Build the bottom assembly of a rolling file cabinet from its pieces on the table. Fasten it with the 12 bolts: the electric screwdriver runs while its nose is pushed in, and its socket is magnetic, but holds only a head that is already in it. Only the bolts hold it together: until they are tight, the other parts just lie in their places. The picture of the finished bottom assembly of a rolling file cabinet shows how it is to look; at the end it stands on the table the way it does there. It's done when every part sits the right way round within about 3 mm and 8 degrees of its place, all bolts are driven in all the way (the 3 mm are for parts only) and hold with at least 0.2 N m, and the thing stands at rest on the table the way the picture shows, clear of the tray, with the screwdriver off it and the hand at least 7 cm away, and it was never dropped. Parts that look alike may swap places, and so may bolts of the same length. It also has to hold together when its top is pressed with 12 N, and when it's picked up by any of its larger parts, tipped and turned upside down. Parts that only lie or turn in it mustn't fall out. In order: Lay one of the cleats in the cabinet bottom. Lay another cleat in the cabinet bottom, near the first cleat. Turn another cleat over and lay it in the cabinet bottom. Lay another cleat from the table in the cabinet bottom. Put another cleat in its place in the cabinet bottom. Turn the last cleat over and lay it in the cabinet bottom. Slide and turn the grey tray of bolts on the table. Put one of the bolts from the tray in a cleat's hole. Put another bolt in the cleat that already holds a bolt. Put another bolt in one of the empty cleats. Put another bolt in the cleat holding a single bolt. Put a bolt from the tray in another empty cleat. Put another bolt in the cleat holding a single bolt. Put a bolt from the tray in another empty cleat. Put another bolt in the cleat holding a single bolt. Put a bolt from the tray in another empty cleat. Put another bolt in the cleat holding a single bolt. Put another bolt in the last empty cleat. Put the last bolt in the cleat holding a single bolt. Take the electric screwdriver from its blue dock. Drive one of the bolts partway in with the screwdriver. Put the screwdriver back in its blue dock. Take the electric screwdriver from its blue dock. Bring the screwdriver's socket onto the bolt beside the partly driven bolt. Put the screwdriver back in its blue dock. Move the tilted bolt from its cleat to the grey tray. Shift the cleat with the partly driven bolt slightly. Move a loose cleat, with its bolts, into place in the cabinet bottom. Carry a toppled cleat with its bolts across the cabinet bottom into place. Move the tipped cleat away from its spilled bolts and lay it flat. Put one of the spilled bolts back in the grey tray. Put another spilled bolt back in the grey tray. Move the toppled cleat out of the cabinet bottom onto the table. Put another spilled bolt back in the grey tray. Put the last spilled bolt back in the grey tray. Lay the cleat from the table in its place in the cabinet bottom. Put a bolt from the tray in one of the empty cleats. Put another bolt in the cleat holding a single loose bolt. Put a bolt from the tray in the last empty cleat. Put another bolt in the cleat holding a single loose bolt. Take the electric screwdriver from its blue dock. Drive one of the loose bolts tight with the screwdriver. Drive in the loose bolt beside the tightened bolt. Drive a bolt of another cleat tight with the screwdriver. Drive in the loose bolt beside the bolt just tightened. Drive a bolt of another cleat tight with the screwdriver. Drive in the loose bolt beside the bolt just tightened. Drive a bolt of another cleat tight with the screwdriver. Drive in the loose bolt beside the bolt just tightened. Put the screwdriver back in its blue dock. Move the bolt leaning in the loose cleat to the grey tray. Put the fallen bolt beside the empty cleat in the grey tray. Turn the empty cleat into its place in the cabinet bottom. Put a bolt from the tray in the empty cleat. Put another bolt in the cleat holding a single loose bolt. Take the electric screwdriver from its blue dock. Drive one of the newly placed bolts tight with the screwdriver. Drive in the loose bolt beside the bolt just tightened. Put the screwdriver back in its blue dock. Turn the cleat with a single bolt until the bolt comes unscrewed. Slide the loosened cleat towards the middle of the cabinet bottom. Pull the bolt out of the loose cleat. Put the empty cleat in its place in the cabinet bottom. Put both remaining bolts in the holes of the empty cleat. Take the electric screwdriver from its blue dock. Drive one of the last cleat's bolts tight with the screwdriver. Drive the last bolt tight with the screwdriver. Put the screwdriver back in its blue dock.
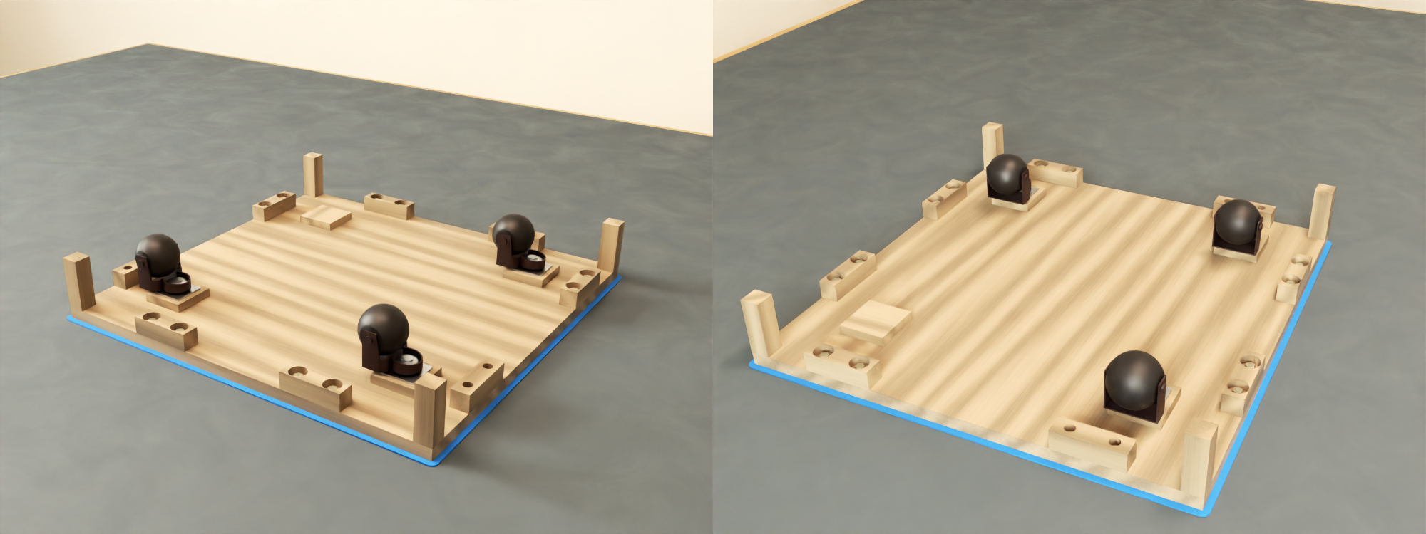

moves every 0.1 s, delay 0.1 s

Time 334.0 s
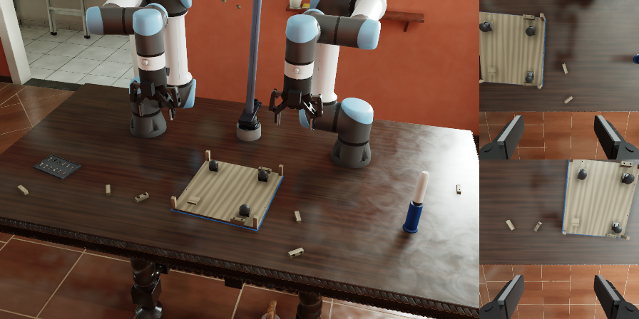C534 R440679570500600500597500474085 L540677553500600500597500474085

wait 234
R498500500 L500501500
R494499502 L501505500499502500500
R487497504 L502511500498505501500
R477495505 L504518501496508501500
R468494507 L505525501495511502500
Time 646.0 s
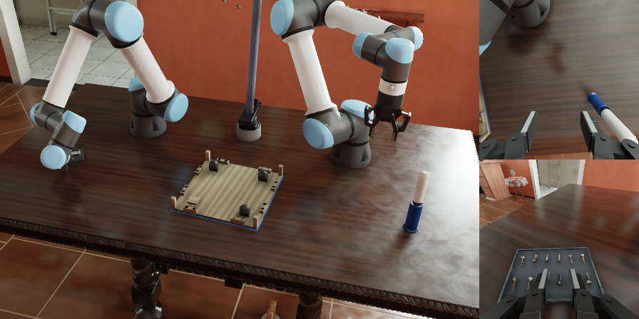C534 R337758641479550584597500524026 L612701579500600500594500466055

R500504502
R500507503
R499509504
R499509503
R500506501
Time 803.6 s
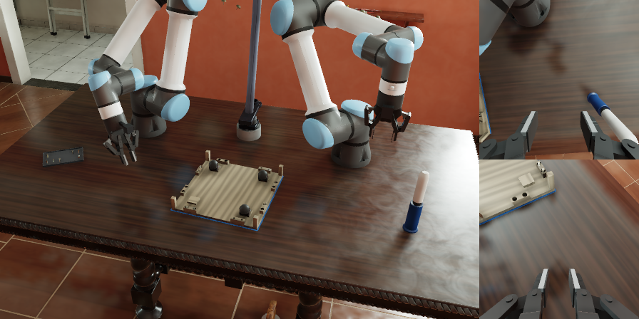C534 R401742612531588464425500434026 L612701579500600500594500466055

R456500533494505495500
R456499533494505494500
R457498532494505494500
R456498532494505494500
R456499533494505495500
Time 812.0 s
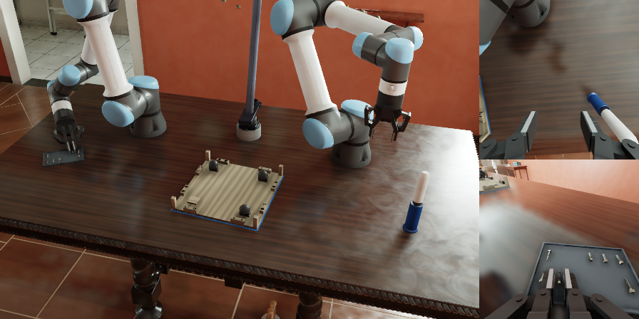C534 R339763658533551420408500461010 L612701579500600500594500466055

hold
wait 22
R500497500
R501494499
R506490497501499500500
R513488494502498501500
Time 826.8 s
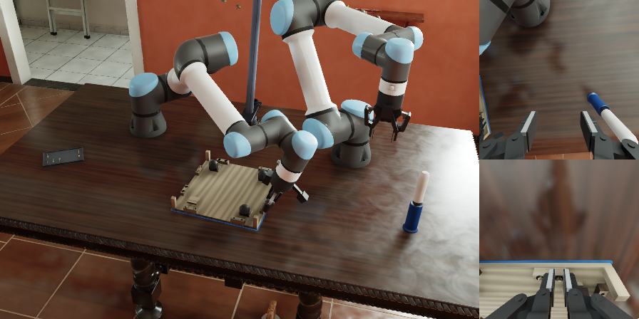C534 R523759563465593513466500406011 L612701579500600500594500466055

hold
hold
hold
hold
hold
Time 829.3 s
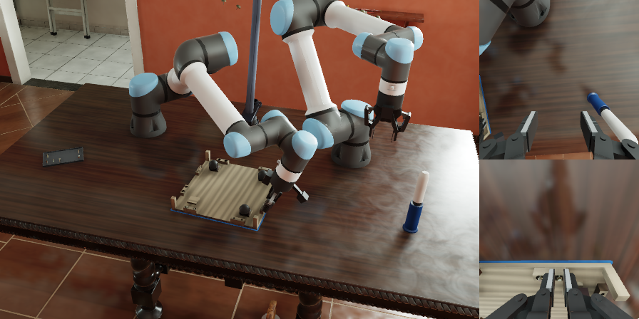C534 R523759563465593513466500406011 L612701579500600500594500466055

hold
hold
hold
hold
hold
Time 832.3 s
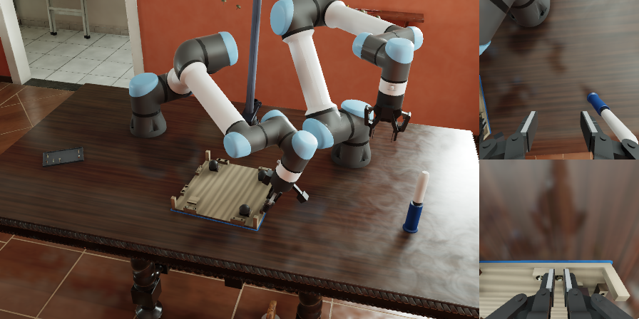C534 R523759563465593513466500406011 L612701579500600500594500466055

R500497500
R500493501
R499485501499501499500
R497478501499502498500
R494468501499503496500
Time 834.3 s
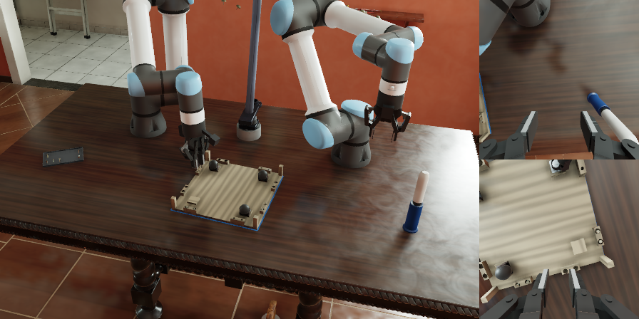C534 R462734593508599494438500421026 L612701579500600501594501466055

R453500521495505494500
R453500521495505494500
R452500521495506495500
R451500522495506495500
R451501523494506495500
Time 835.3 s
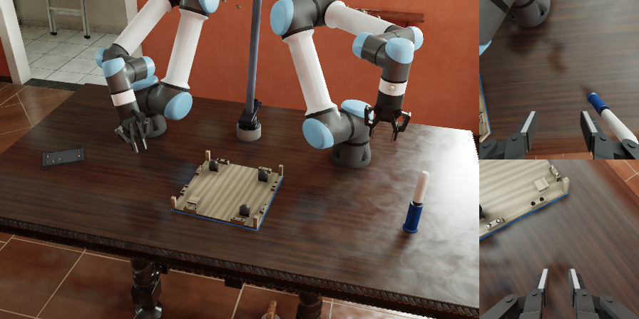C534 R409734618526591468423500436026 L612701579500600500594500466055

R451497521494506495500
R451498522495506495500
R452498522495505495500
R452499523494505495500
R451499523494506495500
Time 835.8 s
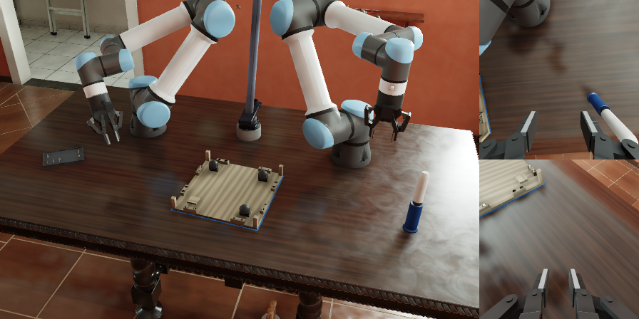C534 R383734630530583453417499445026 L612701579500600500594500466055

R451499523494506495500
R450498523494505495500
R450498523493505496500
R450499523493505496500
R453500522493505496500
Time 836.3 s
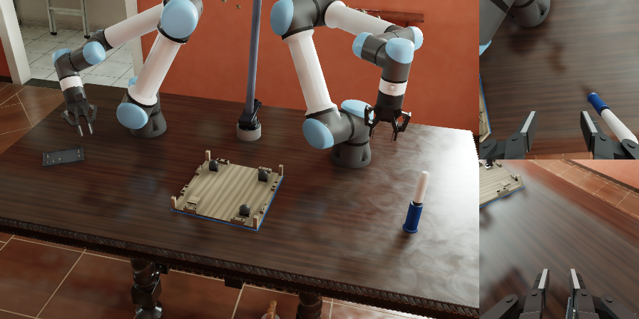C534 R357733642531573439411499454026 L612701579500600500594501466055

R453501522493506496500
R454503521493506496500
R459510518493506496500
R465519515492506497500
R474529510492506498500
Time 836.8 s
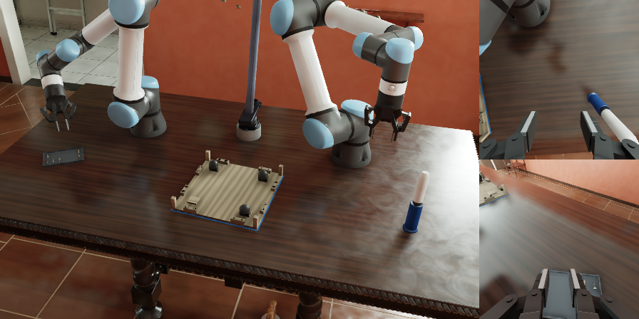C534 R334737653529561427407500464026 L612701579500600500594501466055

R481538507492506497500
R488538504493505498500
R492534502495505499500
R496524501497504500500
R499516500498502500500
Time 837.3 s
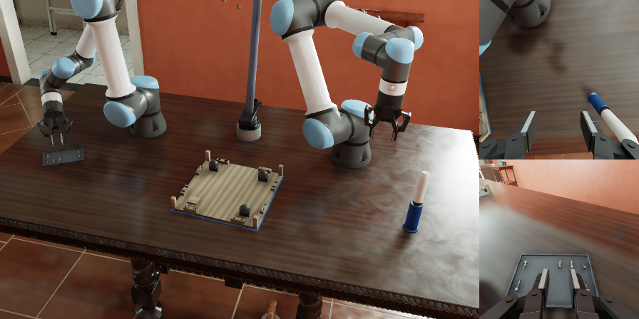C534 R327755655524551417404500471026 L612701579500600500594501466055

R500508500
hold
hold
hold
hold
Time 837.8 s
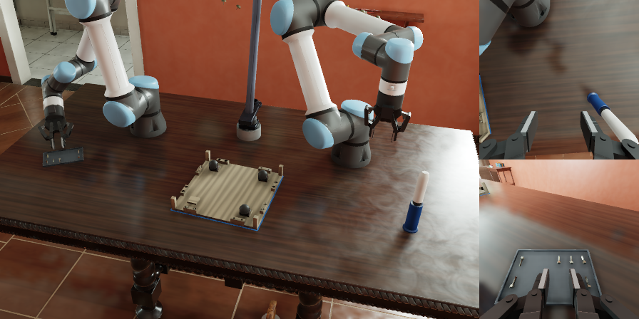C534 R327757655524551417404499472026 L612701579500600500594500466055

hold
hold
hold
hold
hold
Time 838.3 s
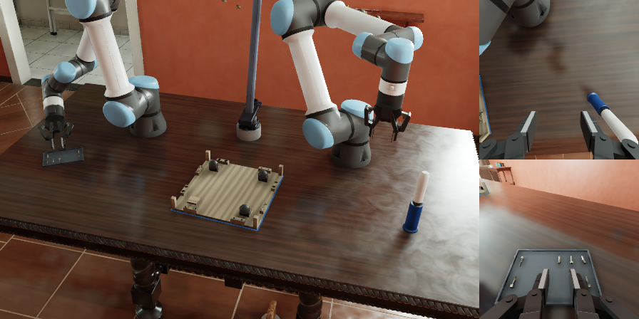C534 R327757655524551417404499472026 L612701579500600500594500466055

hold
hold
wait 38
R500500500500500499484
R500500497
R501501494
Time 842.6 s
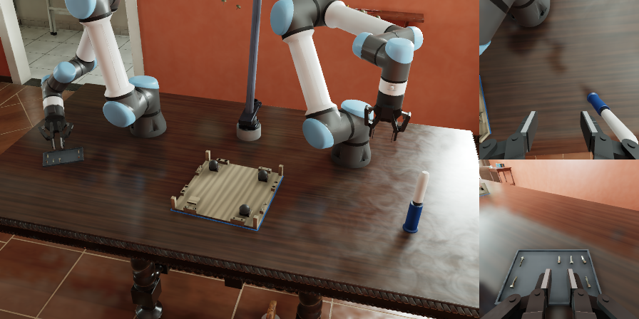C534 R327757655524550417404500472010 L612701579500600500594500466055

R504503489
R506504484500501500500
R506505482
R506505482
R504506487
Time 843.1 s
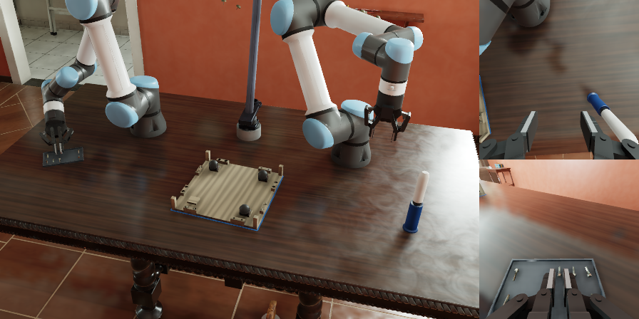C534 R330760647524550417404501472010 L612701579500600500594500466055

R503507492
R501506496
R500504499
hold
hold
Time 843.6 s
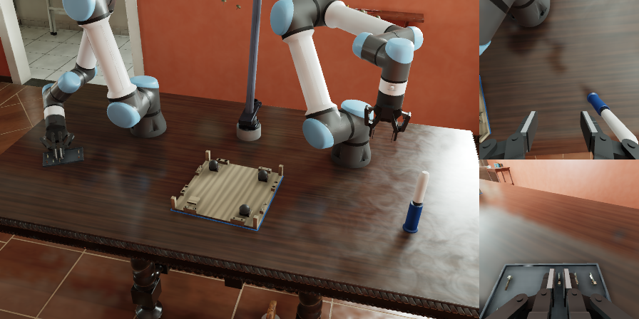C534 R331762645524550417404500473010 L612701579500600500594500466055

R500500500
R500500500500500501490
hold
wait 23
R500498500
R500495500
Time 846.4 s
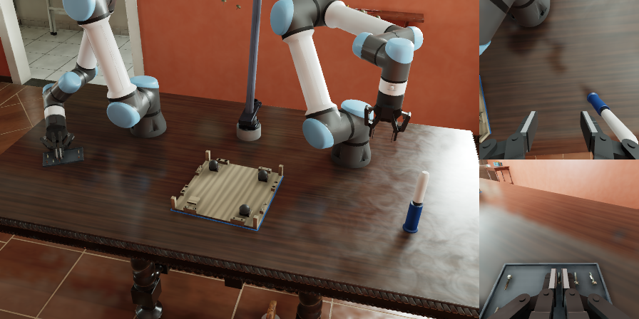C534 R331762645523551417404499473006 L612701579500600500594500466055

R504491498501499500500
R510488495503498500500
R519484491506496502500
R527482488508494503500
R534483485511492504500
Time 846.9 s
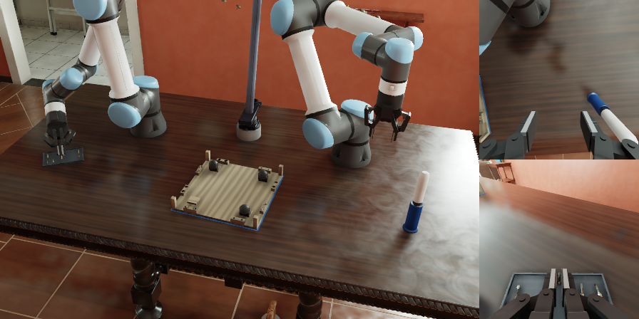C534 R337756642525556421405499469006 L612701579500600500594500466055

R539486483513491504500
R543488481513490506500
R544491481513490506500
R546493480513490507500
R548495479513490507500
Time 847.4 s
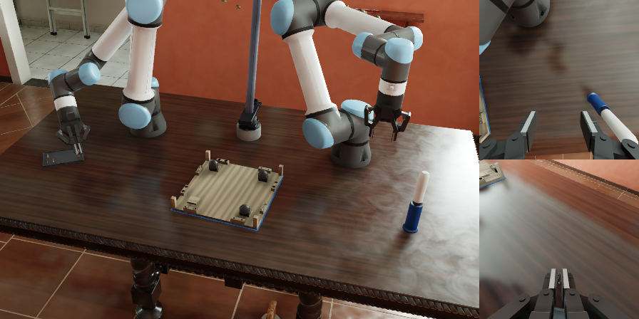C534 R359749632530576442412500453006 L612701579500600501594500466055

R547496480512490507500
R547496480511490507500
R547497480511490508500
R546497481511490509500
R545497481511490509500
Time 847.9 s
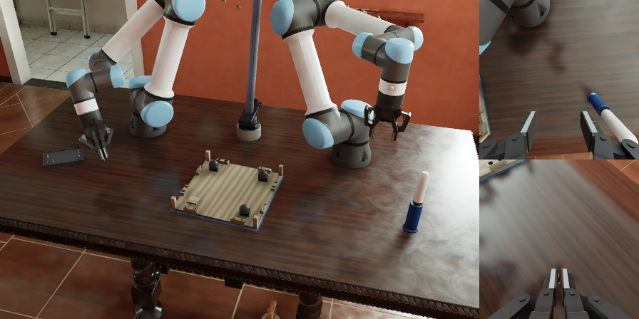C534 R385747621526591467422500437006 L612701579500600501594500466055

R544497480510490510500
R545498480509490510500
R546498480509490510500
R547498479509490510500
R547498479509490510500
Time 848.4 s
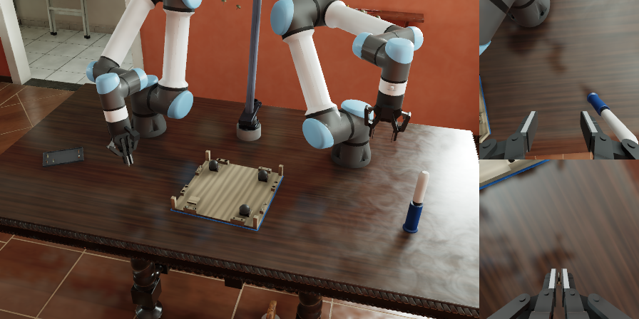C534 R409746610511599490435499424006 L612701579500600501594500466055

R546499480509490511500
R545500481508490511500
R545501480507490512500
R544503480507490512500
R543507481507490512500
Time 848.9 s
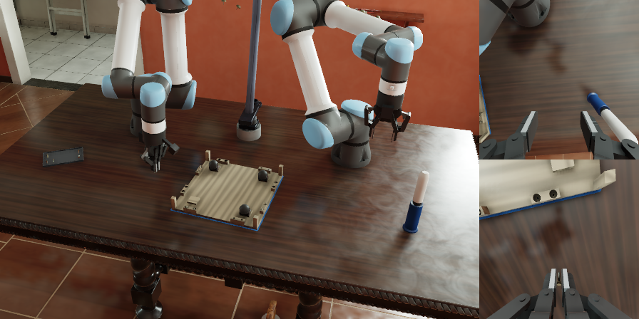C534 R434746598489599506450499413006 L612701579500600500594500466055

R543510481506491512500
R537511483505492510500
R530511486504493509500
R521508490503495506500
R513504493501497504500
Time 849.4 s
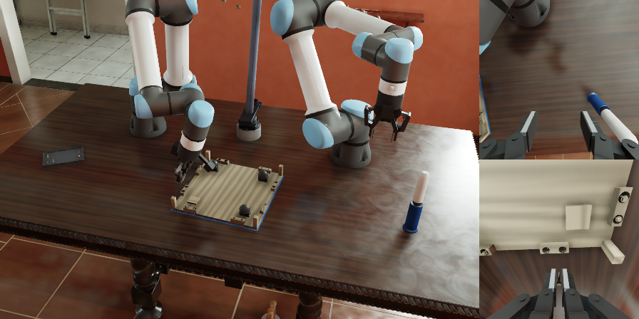C534 R454751589467594513464500407006 L612701579500600500594500466055

R507502496
hold
R500500500500500500500
hold
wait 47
R500502500
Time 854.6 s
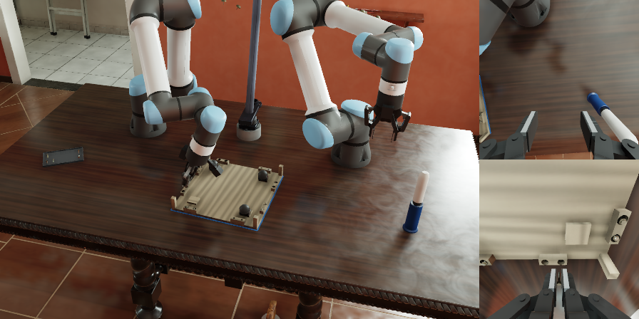C534 R456751588465593512466500406006 L612701579500600500594500466055

R500504499
R500505499
R500505500
R500505500
R500505499
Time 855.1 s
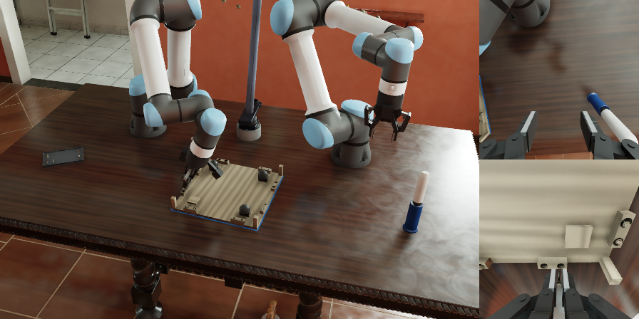C534 R456754588465593513466500406006 L612701579500600500594500466055

R500505499
R500506499
R500506500
R500506500
R500506500
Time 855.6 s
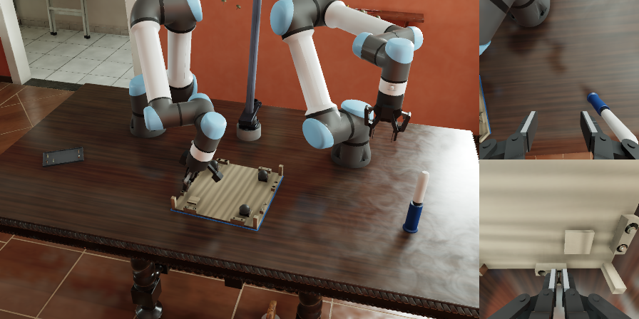C534 R456757587465593512466500406006 L612701579500600500594500466055

R500506500
hold
R500500500
R500497500
hold
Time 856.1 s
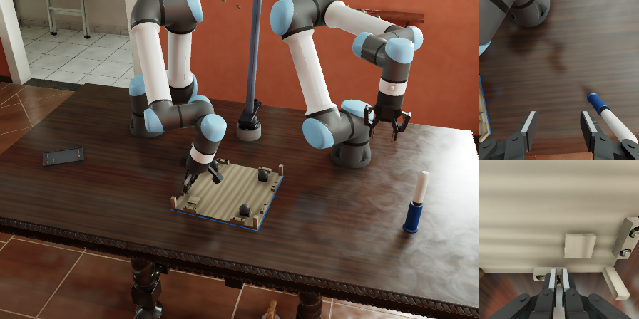C534 R456758587465593512466500406006 L612701579500600500594500466055

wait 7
R499501500
hold
hold
R500500501
R501500501
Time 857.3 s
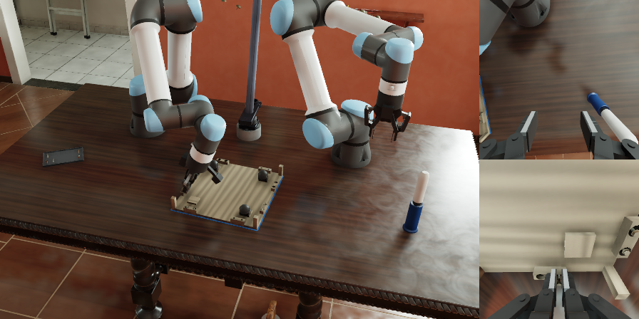C534 R456758587465593512466500406006 L612701579500600500594500466055

R502500500
R502500499
R500500499
R499500499
R499500499
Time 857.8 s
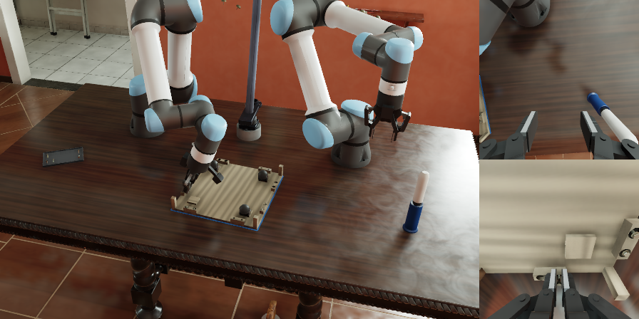C534 R456758587465593512466500406006 L612701579500600500594500466055

R499499500
hold
hold
R500501501
hold
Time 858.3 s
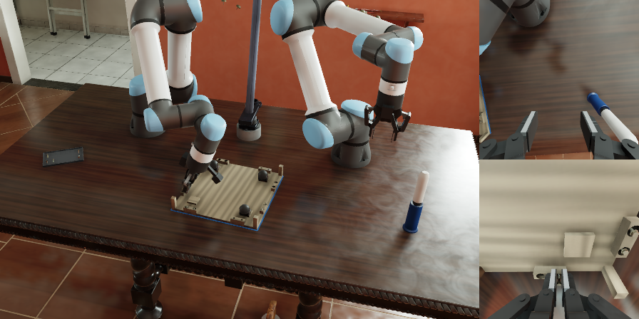C534 R456758587465593512466500406006 L612701579500600500594500466055

R500502500
hold
R500500500
hold
hold
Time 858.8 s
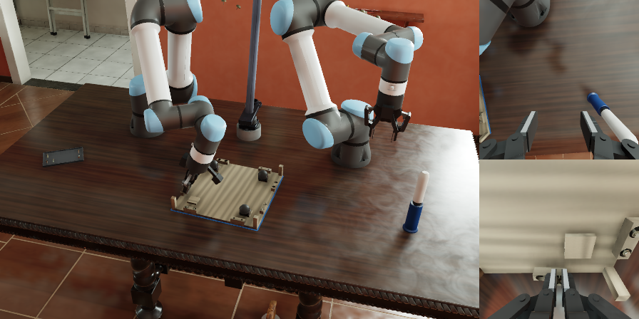C534 R456758587465593512466500406006 L612701579500600500594500466055

hold
hold
R500500500500500500514
R500500500500500500505
hold
hold
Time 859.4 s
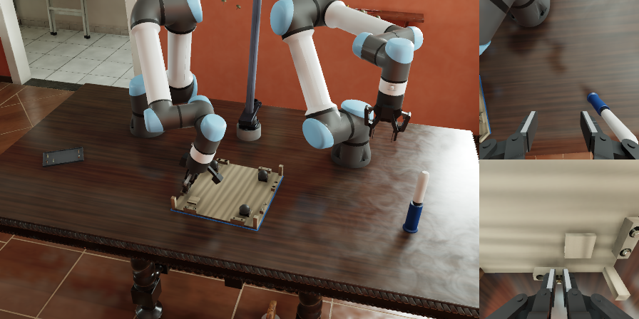C534 R456758587465593512466500406011 L612701579500600500594500466055

hold
hold
hold
hold
hold
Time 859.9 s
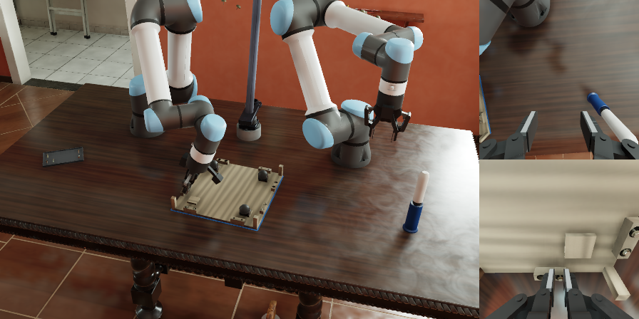C534 R456758587465593512466500406011 L612701579500600500594500466055

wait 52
R500499500
R500497500
R499492499
R498484500499501498500
R495478502499503496500
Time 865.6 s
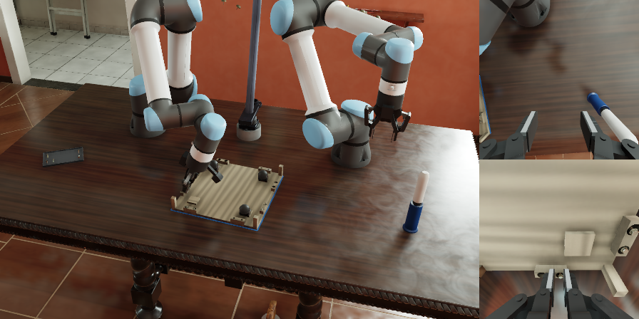C534 R456756587465593512466500406011 L612701579500600500594500466055

R489474505498505493500
R481475510497506491515
R473479514496508490500
R465487518495509489500
R458493520494509489500
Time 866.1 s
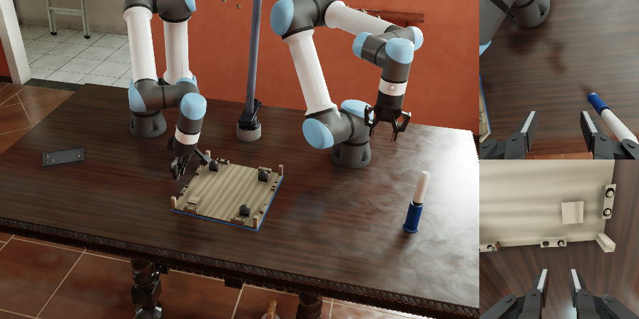C534 R446744592481598509455500411026 L612701579500600501594501466055

R455498521494509489500
R453500522494509490500
R452500524494509490500
R453500524493508490500
R453500524492509490500
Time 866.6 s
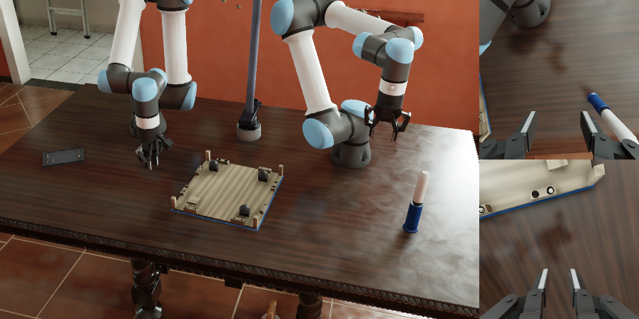C534 R421743605503600498441500419026 L612701579500600500594501466055

R454499524493509491500
R453499524493509492500
R452500524492509492500
R452501524492509492500
R453501524492509492500
